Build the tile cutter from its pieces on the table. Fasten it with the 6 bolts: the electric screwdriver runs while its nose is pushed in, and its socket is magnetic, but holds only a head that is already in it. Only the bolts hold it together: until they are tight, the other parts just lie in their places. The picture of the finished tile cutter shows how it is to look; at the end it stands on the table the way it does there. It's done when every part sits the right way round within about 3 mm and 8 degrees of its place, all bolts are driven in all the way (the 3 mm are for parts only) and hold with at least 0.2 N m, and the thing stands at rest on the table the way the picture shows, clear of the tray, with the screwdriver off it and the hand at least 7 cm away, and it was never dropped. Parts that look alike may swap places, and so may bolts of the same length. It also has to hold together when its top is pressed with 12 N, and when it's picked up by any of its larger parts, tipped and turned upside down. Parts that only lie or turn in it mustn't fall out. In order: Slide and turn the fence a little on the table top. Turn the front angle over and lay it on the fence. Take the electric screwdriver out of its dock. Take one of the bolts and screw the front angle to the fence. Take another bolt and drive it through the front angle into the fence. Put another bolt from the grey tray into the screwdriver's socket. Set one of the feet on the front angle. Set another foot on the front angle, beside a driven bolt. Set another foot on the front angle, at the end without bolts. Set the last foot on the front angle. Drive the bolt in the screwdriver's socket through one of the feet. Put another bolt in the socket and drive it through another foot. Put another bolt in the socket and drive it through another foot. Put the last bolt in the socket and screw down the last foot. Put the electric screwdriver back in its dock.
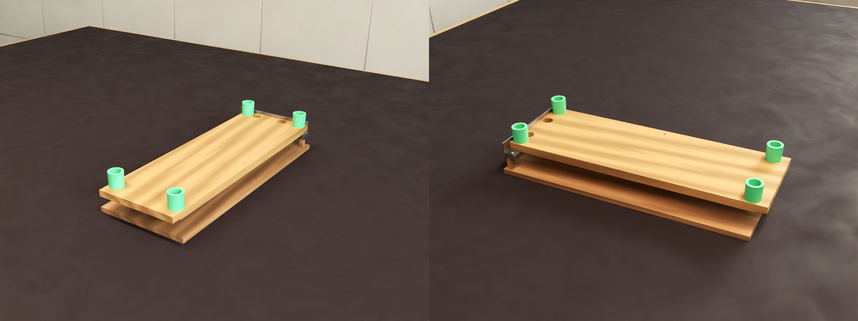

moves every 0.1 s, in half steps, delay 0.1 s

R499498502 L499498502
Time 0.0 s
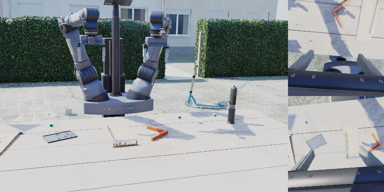C513 R432540618501600500597499525110e387491681 L515541634500600500403500475110e529491711

hold
hold
R501500503 L501500503
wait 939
R499500502500500500496
R503508499
R506522497500500500483
R513544489
R520562481500498500485
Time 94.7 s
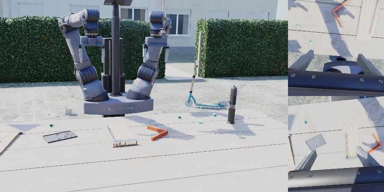C513 R433544617501600500597499525093e388492679 L515541634500600500403500475110e529491711

R525574475
R529580473498500499484
R529586473498500499500
R530588475498498499484
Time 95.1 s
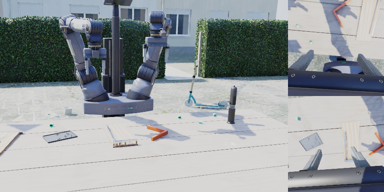C513 R439561611501600500597499526063e392493671 L516542634500600500403500475110e529491711

R528590474
R527586476500498500483
R530584475
R534584473498500499493
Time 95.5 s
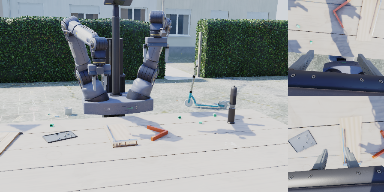C513 R445581605500600501596499527032e398497660 L516541634500600500403500475110e529491711

R533582470498500499500
R529582468
R527586472498498499500
R524584477
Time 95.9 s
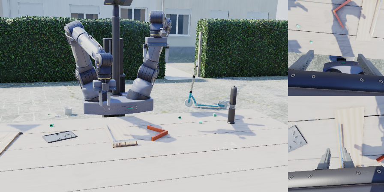C513 R452600598500600500596499527027e406505647 L516542634500600500403500475110e529491711

R523580479
R523570479500498500500
R519552483
R511534488
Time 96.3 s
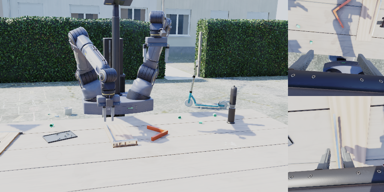C513 R457617592500600501596499528027e413513638 L516542634500600500403500475110e529491711

R503514495
R500502500
hold
hold
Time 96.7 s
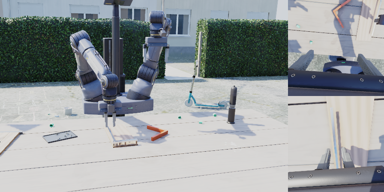C513 R458620591501600500596499528027e414515637 L516541634500600500403500475110e529491711

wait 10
R499500502
R497508501
R497518501
R499528502
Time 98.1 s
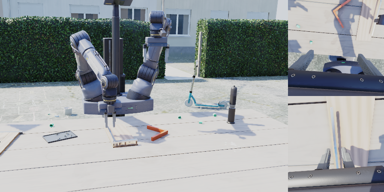C513 R458622591501600500596499528027e415516636 L516541634500600500403500475110e529491711

R499532502
R499528502
R499518502
hold
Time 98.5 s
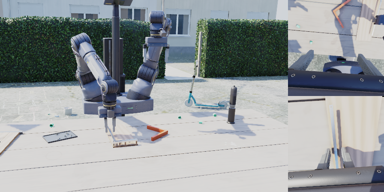C513 R458628591500600500596499528027e416518634 L516541634500600500403500475110e529491711

R499502502
R499500502500500500473
hold
hold
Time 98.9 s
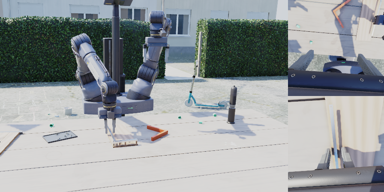C513 R458628591500600500596500528027e416519634 L516541634500600500403500475110e529491711

hold
hold
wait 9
R501498503498498499500
R503496504498494499500
